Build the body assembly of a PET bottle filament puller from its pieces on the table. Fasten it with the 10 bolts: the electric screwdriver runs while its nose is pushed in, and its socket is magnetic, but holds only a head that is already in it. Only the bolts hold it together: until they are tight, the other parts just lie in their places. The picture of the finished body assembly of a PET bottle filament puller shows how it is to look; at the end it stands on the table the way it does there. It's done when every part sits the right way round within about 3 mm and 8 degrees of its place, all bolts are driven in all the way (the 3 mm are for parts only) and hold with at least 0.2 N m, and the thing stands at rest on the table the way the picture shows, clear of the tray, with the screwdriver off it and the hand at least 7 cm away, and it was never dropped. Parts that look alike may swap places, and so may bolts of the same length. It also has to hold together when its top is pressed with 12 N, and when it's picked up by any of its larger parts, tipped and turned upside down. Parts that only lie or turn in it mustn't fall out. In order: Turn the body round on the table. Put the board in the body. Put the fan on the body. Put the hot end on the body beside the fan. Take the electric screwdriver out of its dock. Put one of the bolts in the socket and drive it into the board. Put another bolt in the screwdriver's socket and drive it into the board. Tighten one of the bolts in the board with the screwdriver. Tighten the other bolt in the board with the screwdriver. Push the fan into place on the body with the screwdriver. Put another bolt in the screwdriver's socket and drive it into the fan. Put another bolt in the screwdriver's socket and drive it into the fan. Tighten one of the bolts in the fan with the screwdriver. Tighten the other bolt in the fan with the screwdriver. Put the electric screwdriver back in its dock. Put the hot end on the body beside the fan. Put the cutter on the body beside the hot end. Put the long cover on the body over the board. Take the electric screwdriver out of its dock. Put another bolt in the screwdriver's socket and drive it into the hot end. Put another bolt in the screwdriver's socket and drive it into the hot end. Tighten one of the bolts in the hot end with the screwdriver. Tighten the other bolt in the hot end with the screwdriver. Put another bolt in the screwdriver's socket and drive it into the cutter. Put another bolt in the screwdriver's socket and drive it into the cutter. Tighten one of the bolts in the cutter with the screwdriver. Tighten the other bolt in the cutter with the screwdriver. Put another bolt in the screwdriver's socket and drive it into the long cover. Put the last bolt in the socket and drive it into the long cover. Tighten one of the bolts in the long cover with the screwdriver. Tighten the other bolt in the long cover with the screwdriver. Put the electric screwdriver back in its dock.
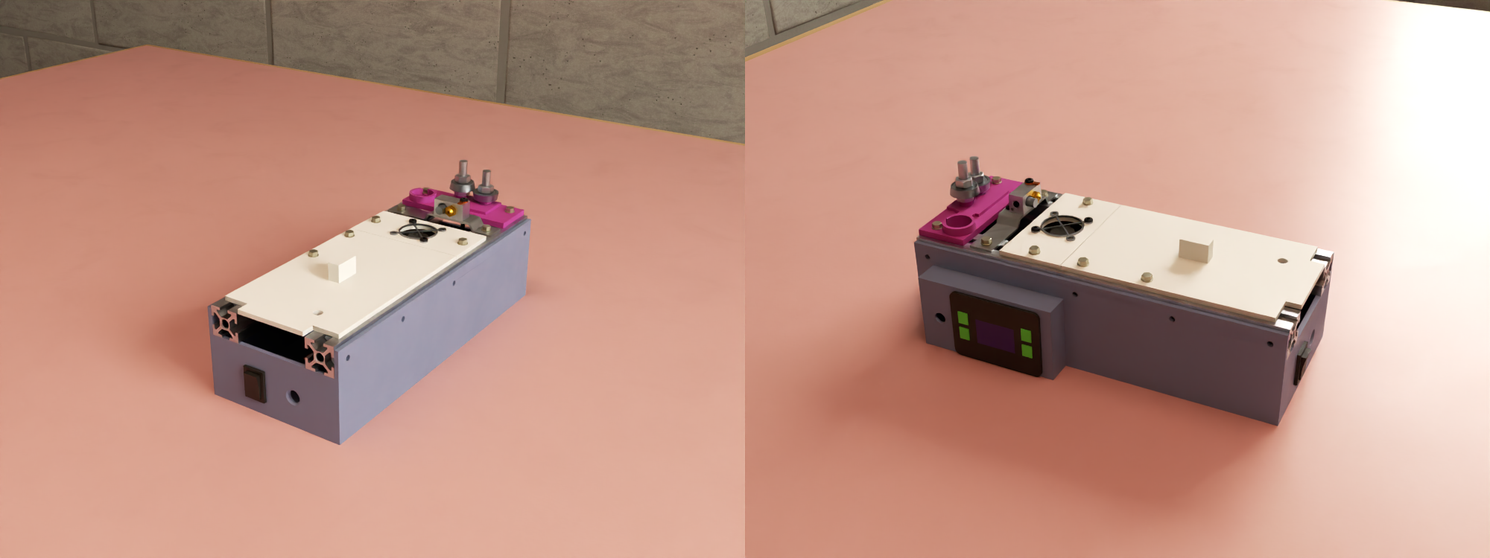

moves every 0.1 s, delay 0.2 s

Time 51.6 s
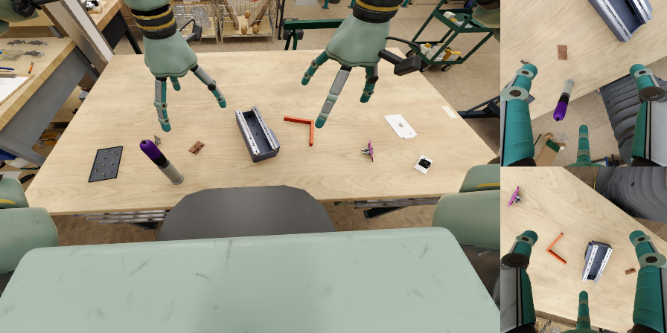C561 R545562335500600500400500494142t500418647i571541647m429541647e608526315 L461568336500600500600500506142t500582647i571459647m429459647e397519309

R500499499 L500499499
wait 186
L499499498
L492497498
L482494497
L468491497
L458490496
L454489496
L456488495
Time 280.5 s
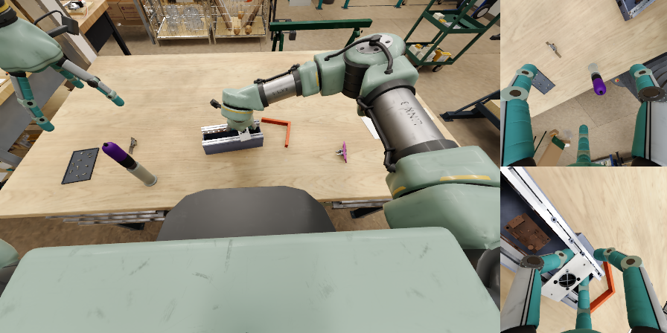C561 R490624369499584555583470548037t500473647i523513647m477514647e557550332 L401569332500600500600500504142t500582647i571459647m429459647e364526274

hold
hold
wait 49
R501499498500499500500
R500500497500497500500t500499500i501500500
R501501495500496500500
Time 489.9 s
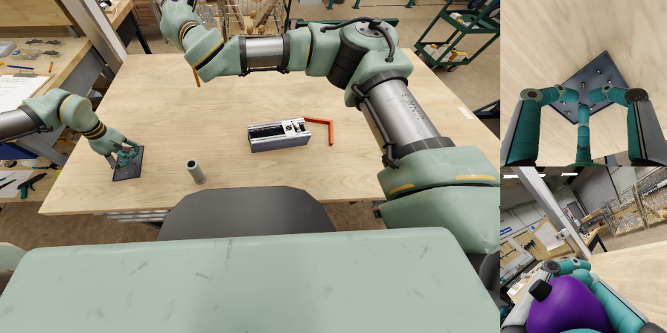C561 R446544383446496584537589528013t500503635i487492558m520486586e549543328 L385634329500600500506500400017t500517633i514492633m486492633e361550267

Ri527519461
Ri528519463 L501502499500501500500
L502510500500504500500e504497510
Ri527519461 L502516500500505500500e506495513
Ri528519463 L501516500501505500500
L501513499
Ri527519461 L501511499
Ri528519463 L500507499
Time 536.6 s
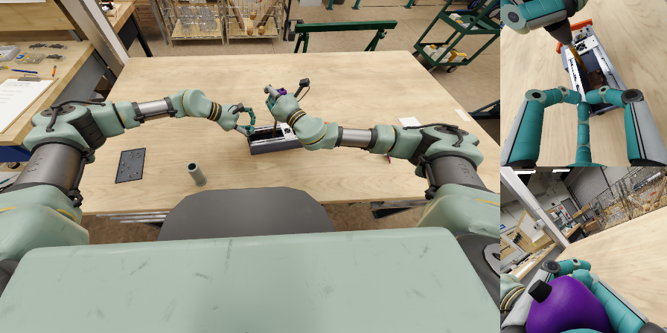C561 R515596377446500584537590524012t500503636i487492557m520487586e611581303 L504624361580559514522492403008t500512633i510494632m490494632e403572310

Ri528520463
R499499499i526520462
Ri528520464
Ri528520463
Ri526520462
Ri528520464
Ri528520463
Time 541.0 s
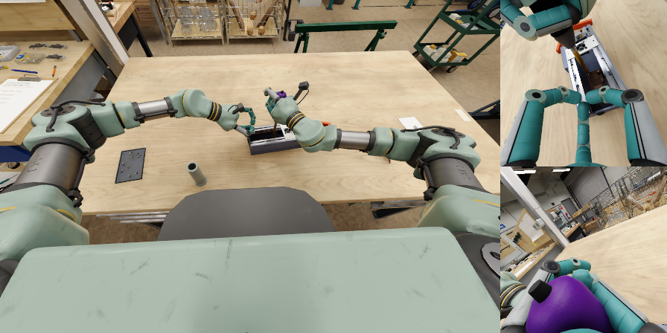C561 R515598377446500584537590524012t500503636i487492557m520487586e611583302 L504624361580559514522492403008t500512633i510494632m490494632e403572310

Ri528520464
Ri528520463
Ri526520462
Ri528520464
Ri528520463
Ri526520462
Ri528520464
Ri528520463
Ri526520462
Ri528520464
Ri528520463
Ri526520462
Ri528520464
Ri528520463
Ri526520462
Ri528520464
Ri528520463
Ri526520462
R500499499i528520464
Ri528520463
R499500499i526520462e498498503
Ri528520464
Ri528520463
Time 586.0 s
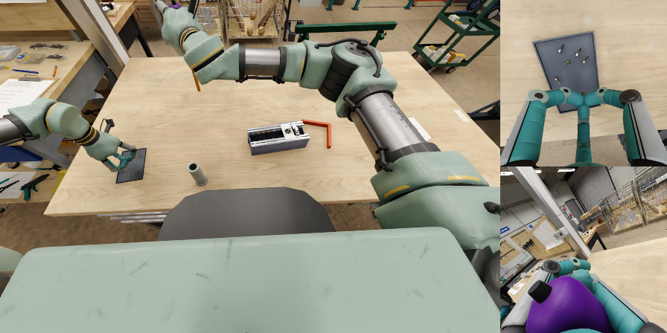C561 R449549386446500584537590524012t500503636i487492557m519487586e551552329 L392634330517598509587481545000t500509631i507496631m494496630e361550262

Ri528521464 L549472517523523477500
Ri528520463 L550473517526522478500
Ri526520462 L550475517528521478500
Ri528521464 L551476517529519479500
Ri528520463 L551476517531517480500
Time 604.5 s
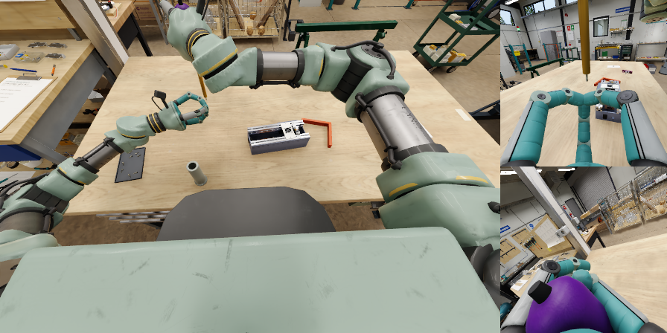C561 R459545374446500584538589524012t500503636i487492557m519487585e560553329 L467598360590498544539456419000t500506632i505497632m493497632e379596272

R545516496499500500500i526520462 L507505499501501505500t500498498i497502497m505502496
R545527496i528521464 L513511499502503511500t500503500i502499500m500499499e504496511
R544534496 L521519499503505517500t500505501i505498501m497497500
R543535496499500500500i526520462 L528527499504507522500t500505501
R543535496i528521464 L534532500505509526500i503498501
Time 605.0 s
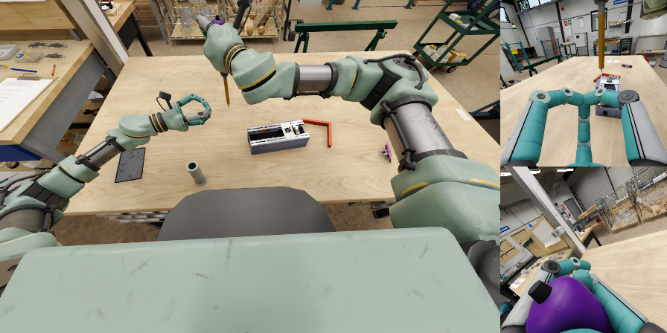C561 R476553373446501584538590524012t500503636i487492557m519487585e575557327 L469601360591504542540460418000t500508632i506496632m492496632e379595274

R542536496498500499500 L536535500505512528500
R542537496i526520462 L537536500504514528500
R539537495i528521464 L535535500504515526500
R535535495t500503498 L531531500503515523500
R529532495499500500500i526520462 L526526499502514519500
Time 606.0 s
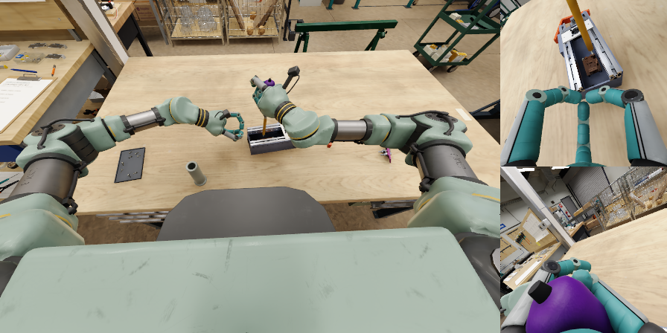C561 R504585370446502584538590522012t500504635i487492557m519487585e604577310 L494629359580558514522493403008t500512633i510494633m490494632e396579303

R500518498i526520462
R500509498i528521464
Rt500502499
R500499499i526520462
Ri528521464
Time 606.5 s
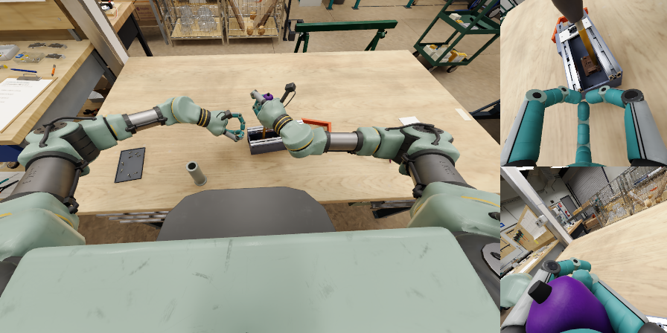C561 R504595370446502584538590522012t500504635i487492557m519487585e604584307 L495629359580559514522493403008t500512633i510494633m490494632e397578304

hold
Ri526520462
Ri528521464
hold
Ri526520462
Ri528521464
hold
Rt500503499i526520462
Ri528521464
hold
Ri526520462
Ri528521464
hold
Ri526520462
Ri528521464
hold
Ri526520462
Ri528521464
hold
Ri526520462
Ri528521464
hold
Ri526520462
Ri528521464
hold
Ri526520462
Ri528521464
hold
Ri526520462
Ri528521464
hold
Ri526520462
R500499498i528521464
R500501498
R500503497i526520462
R500504497i528521464
R500503497t500503498
R500502498i526520462
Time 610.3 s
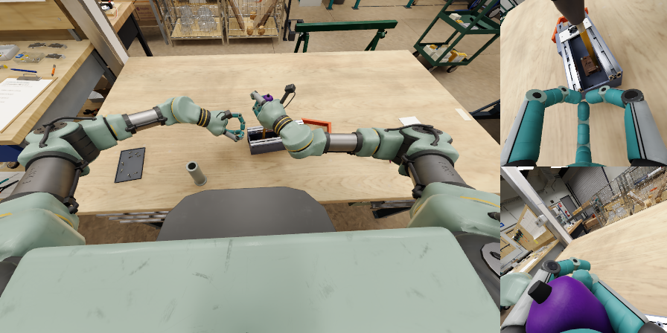C561 R504596369446502584538590522012t500503636i487492557m519487585e604586307 L495629359580558514522493403008t500512633i510494633m490494632e397578304

R500501498i528521464
hold
R500499499i526520462
Ri528521464
hold
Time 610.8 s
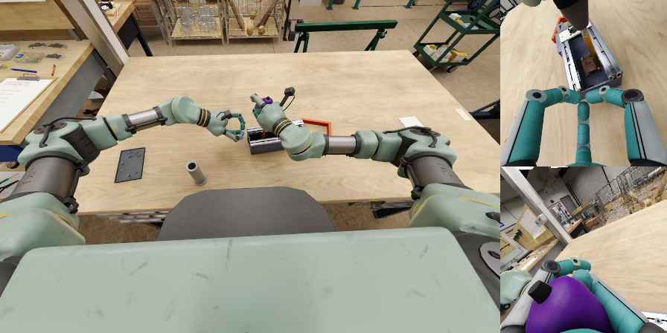C561 R504598369446502584538590522012t500503635i487492557m519487585e604586306 L495629359580558514522493403008t500512633i510494633m490494632e397578304

Ri526520462
Ri528521464
hold
Ri526520462
Ri528521464
hold
Ri526520462
Ri528521464
hold
Ri526520462
Ri528521464
hold
Ri526520462
Ri528521464
hold
Ri526520462
Ri528521464
hold
Ri526520462
Ri528521464
hold
Ri526520462
Ri528521464
hold
Ri526520462
Ri528521464
hold
Ri526520462
Ri528521464
R500499498
Ri526520462
R500500499i528521464
hold
R500499499i526520462
R500499498i528521464
hold
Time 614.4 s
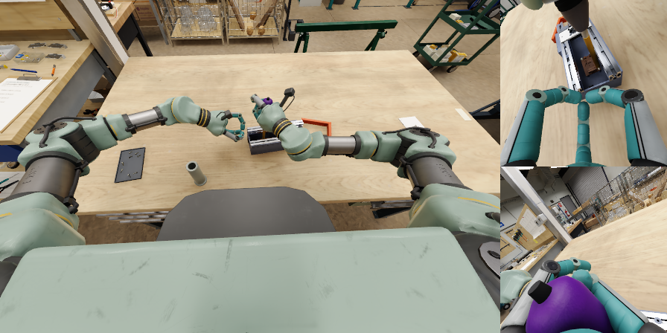C561 R504598369446502584538590522012t500503635i487492557m519487585e604587306 L495629359580558514522493403008t500512633i510494633m490494632e397578304

Ri526520462
Ri528521464
hold
Ri526520462
Ri528521464
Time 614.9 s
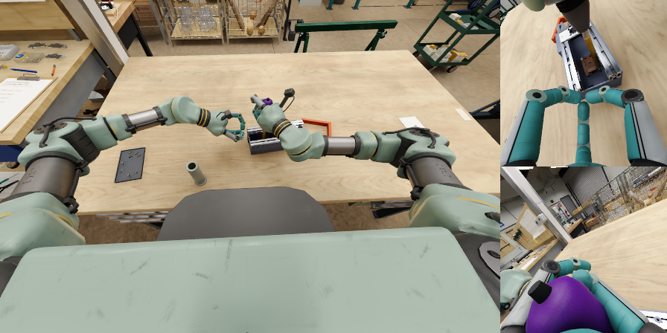C561 R504598369446502584538590522012t500503635i487492557m519487585e604587306 L495629359580558514522493403008t500512633i510494633m490494632e397578304

hold
Ri526520462
Ri528521464
hold
Ri526520462
Ri528521464
hold
Ri526520462
Ri528521464
hold
Ri526520462
Ri528521464
hold
Ri526520462
Ri528521464
hold
Ri526520462
Ri528521464
hold
Ri526520462
Ri528521464
hold
Ri526520462
Ri528521464
hold
Ri526520462
Ri528521464
R500499499
R500500499i526520462
Ri528521464
R500500499
R500500499i526520462
R500500499i528521464
R500500499
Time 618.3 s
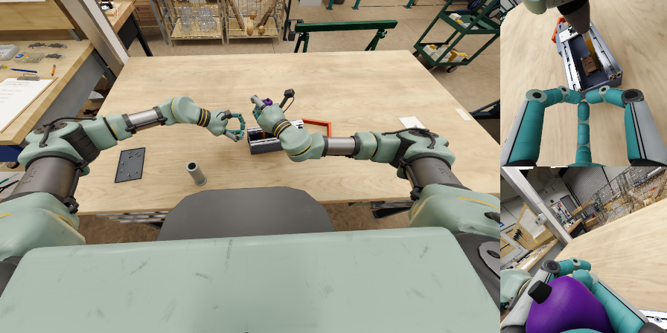C561 R504599369446502584538590522012t500503635i487492557m519487585e604587306 L495629359580558514522493403008t500512633i510494633m490494632e397578304

Ri526520462
R500500499i528521464
hold
Ri526520462
R500499499i528521464
hold
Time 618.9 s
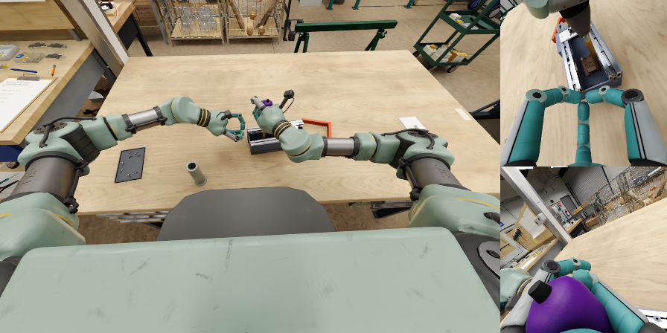C561 R504600369446502584538590522012t500503635i487492557m519487585e604588306 L495629359580558514522493403008t500512633i510494633m490494632e397578304

Ri526520462
Ri528521464
hold
Ri526520462
Ri528521464
hold
Ri526520462
Ri528521464
hold
Ri526520462
Ri528521464
hold
Ri526520462
Ri528521464
hold
Ri526520462
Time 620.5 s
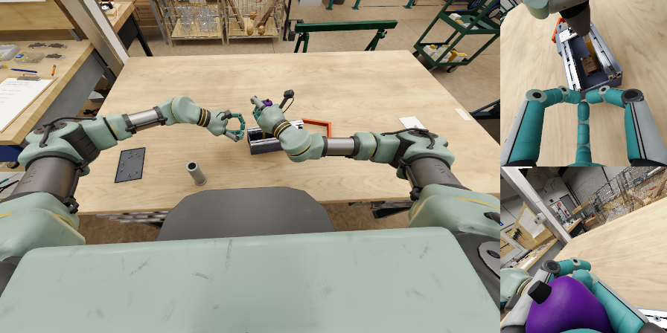C561 R504600369446503584538590521012t500503635i487492557m519487585e604587306 L495629359580558514522493403008t500512633i510494633m490494632e397579304

Ri528521464
hold
Ri526520462
Ri528521464
hold
Ri526520462
Ri528521464
hold
Ri526520462
Ri528521464
hold
Ri526520462
Ri528520464
hold
R500499499i527520462
R500500500i528520464
R499501500e498498502
Ri526520462
R499501500i528521464
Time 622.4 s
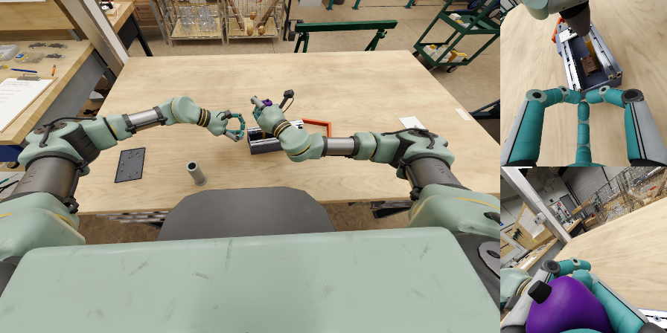C561 R504600369446503584538590521012t500503635i487492557m519487585e604587306 L495629359580558514522493403008t500512633i510494633m490494632e397578304

hold
R500502499i526520462
R500501499i528521464
hold
R500499498i526520462
Ri528521464
R500498498
Ri526520462
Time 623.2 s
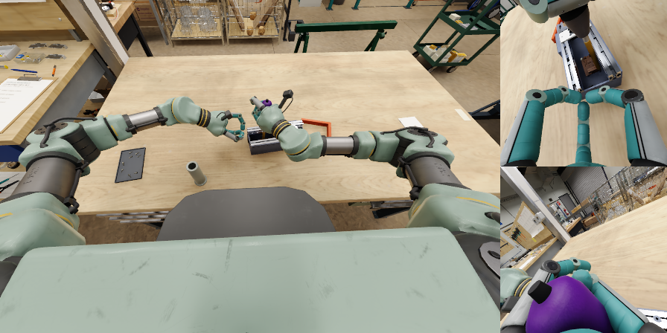C561 R504601370446504584539590521012t500503635i487492557m519487585e603587307 L495630359580558514522493403008t500512633i510494633m490494632e397579304

Ri528521464
hold
Ri527520462
Ri528520464
hold
Ri527520462
Ri528520464
hold
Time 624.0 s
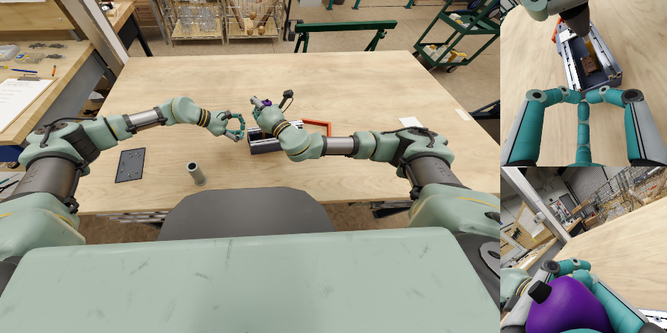C561 R504600369446503584539590521012t500503635i487492557m519487585e603587307 L495629359580558514522493403008t500512633i510494633m490494632e397579304

Ri526520462
Ri528521464
hold
Ri526520462
Ri528521464
hold
Ri526520462
Ri528521464
hold
Ri526520462
Ri528520464
hold
Ri527520462
Ri528520464
R500500499
R500501499i526520462
Ri528521464
R499502499t500503498
R499502500i526520462
R499503500i528521464
hold
R500500499t500503499i526520462
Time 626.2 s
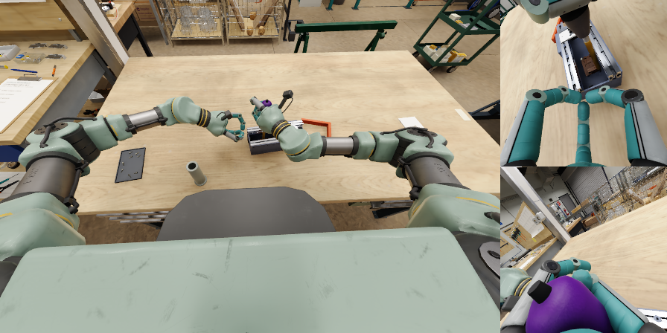C561 R503601370446504584539590521012t500503635i487492557m519487585e603587307 L495629359580558514522493403008t500512633i510494633m490494632e397579304

R501498498i528521464
R501497498
R501497497i527520462
Ri528520464
hold
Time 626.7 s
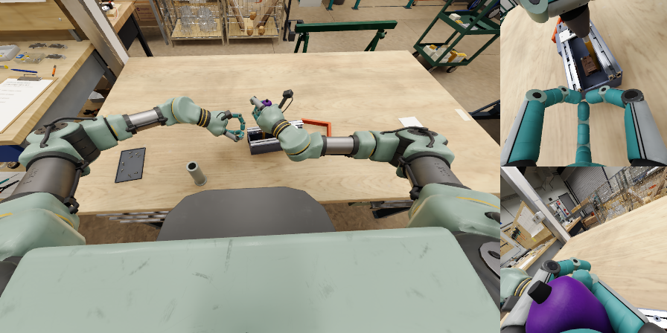C561 R504601370446504584539590520012t500503635i487492557m519487585e603587307 L495630359580558514522493403008t500512633i510494633m490494632e397579304

Ri527520462
Ri528520464
hold
Ri527520462
Ri528520464
hold
Ri526520462
Ri528521464
hold
Ri526520462
Ri528521464
hold
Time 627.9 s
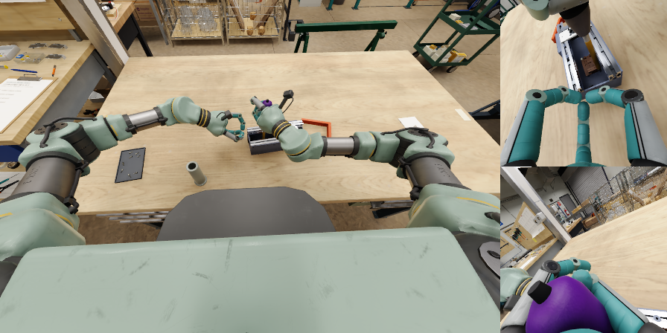C561 R504600369446503584538590521012t500503636i487492557m519487585e603587306 L495629359580558514522493403008t500512633i510494633m490494632e397579304

Ri526520462
Ri528520464
hold
Ri527520462
Ri528520464
hold
Ri527520462
Ri528520464
R500500499
Ri526520462
R499501500i528521464
R499501500
R499503499i526520462
R499503499i528521464
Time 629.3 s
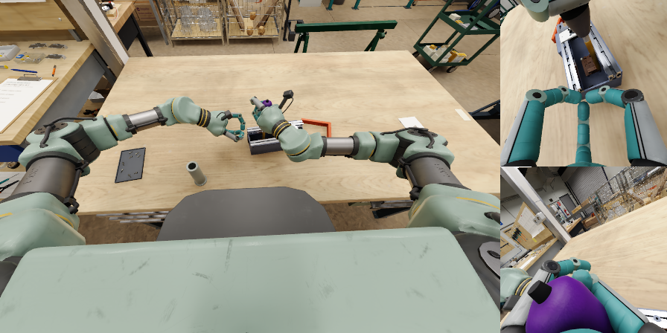C561 R504601369446503584538590521012t500503636i487492557m519487585e603587306 L495629359580558514522493403008t500512633i510494633m490494632e397579304

hold
Ri526520462
R500499499i528521464
R500497498
R500496498i527520462
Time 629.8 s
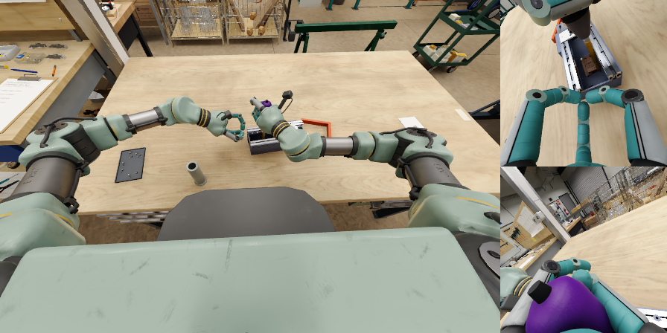C561 R503601370446504584539590521012t500503636i487492557m519487585e603587307 L495629360580558514522493403008t500512633i510494633m490494632e397579304

R501497498i528520464
hold
R500498498i527520462
Ri528520464
hold
Ri527520462
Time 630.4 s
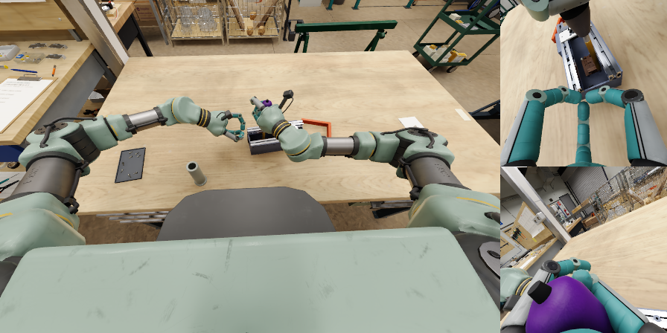C561 R504600369446503584538590521012t500503636i487492557m519487585e603587306 L495630359580558514522493403008t500512633i510494633m490494632e397579304

Ri528520464
hold
Ri526520462
Ri528521464
hold
Ri526520462
Ri528521464
hold
R500506497497499501500i526520462
R501500499i528521464
Ri528520463
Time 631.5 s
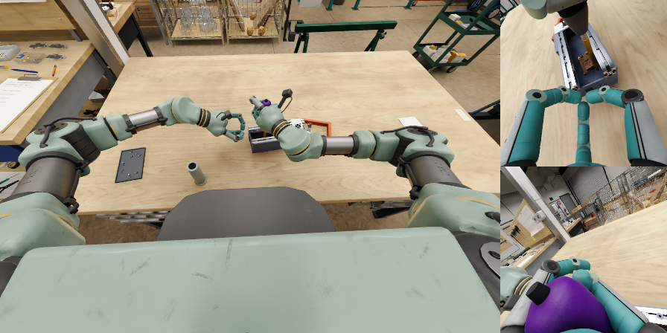C561 R503600369446503584542588523011t500502636i487492557m519487585e603586307 L494629360580558514522493403008t500512633i510494633m490494632e397579304

Ri527520462
Ri528521464
Ri528520463
Rt500505498i527520462
Ri528521464
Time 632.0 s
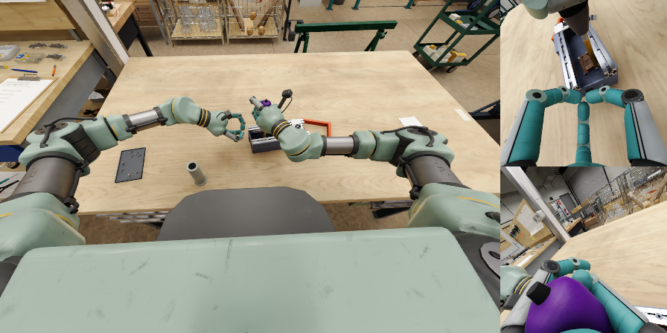C561 R503600369446503584542588523012t500503636i487492557m519487585e603586307 L495630359580558514522493403008t500512633i510494633m490494632e397579304

Ri528520463
Ri527520462
Ri528521464
Ri528520463
Rt500504497i527520462
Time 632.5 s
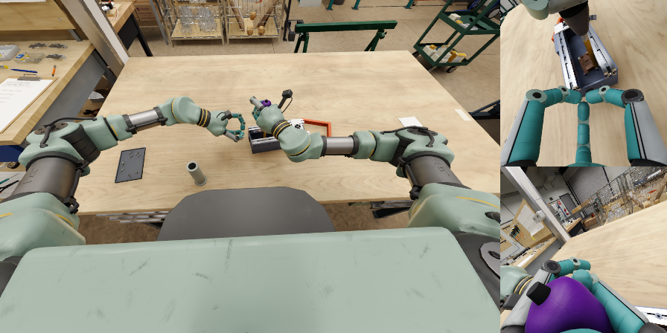C561 R503600369446503584541588523012t500503636i487492557m519487585e603587307 L495629359580558514522493403008t500512633i510494633m490494632e397579304

Ri528521464
Ri528520463
Ri527520462
Ri528521464
Ri528520463
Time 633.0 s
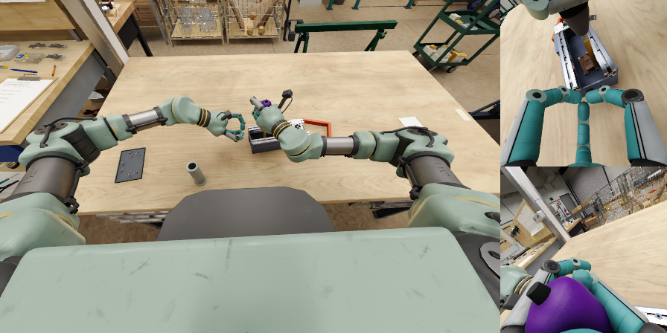C561 R503600369446503584541588523012t500504635i487492557m519487585e603587307 L495629359580558514522493403008t500512633i510494633m490494632e397579304

Ri527520462
Ri528521464
Ri528520463
Ri527520462
Ri528521464
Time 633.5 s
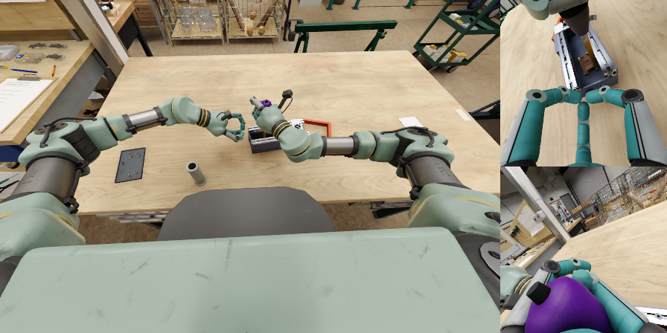C561 R503600369446503584541588523012t500504635i487492557m519487585e603587307 L495630359580558514522493403008t500512633i510494633m490494632e397579304

Ri528520463
Ri527520462
Ri528521464
Ri528520463
Ri527520462
